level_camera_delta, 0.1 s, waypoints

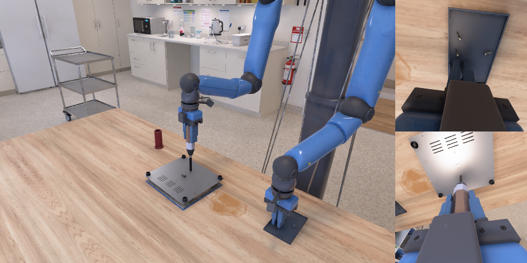R -29 489 947, 0 100 0, -63 0 78, 33. L 273 673 680, 4 100 4, 69 0 -73, 10. Base. Camera 694, 0 44 90, 100 0 0

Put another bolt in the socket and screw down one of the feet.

R500503500499500499490 L500505500500500500501 B499500500
